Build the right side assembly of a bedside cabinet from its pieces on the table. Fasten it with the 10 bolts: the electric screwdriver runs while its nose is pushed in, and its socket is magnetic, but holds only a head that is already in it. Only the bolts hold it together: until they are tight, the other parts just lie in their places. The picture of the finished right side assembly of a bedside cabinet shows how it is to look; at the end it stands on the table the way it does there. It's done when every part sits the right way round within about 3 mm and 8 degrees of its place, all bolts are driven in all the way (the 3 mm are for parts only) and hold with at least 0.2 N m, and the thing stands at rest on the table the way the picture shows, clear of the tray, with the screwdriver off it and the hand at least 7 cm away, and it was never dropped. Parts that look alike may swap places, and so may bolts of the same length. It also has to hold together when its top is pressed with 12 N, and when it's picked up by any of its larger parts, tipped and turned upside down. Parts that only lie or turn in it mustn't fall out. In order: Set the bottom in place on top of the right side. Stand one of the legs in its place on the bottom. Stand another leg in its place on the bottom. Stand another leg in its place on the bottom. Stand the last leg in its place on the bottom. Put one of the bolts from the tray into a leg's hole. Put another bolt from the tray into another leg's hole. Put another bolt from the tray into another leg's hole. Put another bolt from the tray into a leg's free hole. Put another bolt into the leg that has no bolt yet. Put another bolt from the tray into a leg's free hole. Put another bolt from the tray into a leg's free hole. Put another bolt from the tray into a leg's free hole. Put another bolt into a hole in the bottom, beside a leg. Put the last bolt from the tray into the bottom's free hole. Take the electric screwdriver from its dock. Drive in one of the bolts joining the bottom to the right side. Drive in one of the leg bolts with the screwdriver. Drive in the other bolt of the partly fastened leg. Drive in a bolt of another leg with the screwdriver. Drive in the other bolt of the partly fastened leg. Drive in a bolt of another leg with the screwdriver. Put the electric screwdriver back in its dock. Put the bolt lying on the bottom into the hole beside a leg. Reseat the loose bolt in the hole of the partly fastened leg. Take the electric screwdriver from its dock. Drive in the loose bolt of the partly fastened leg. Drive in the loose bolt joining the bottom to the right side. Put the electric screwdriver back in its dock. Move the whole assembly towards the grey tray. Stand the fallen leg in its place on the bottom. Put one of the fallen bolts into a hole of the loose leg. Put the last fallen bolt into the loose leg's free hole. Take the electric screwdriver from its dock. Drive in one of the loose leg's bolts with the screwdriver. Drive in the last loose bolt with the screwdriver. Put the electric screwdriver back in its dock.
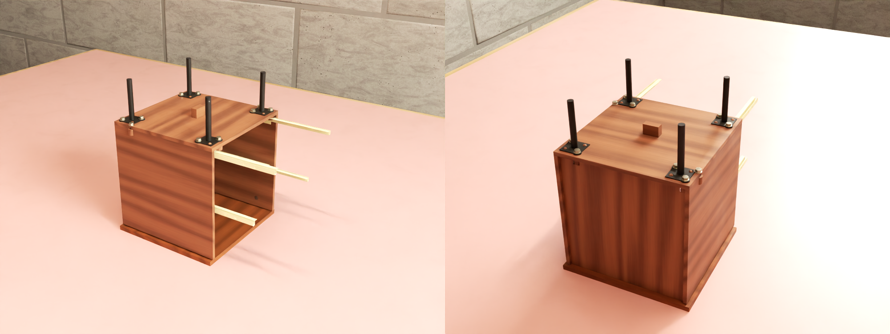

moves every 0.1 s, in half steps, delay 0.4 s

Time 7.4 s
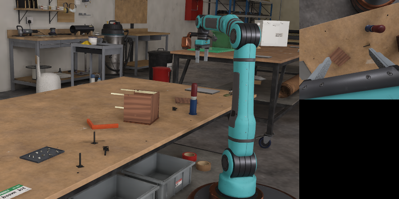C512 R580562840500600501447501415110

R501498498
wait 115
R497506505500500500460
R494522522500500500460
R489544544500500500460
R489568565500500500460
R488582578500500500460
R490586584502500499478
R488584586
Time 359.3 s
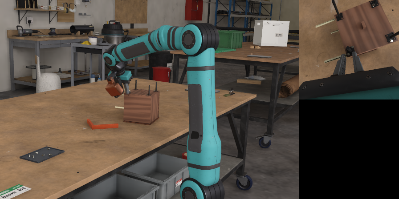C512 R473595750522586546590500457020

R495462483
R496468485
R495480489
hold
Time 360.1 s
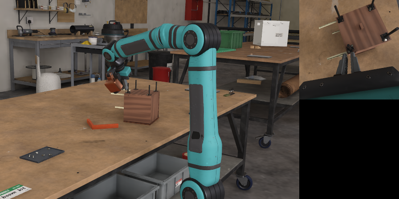C512 R472589748522586546590500457010

hold
hold
hold
hold
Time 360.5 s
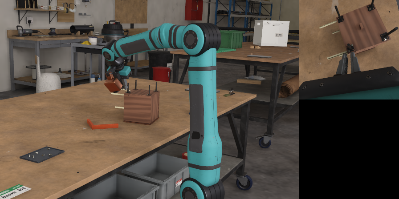C512 R472589748522586546590500457010

hold
hold
hold
hold
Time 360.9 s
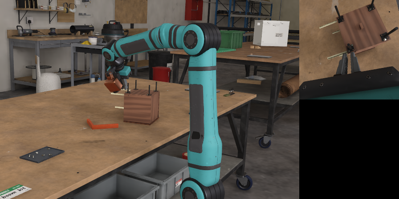C512 R472589748522586546590500457010

hold
hold
hold
hold
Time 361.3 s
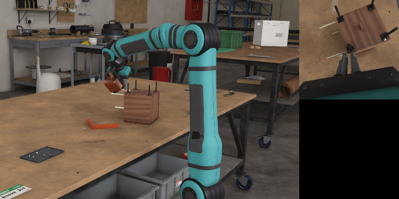C512 R472589748522586546590500457010

hold
hold
hold
hold
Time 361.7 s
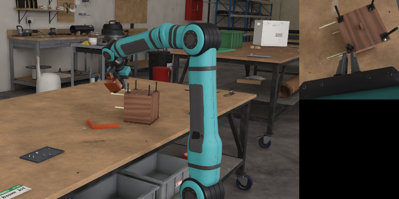C512 R472589748522586546590500457010

hold
hold
hold
hold
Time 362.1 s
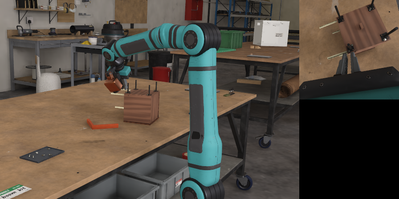C512 R472589748522586546590500457010

hold
hold
hold
hold
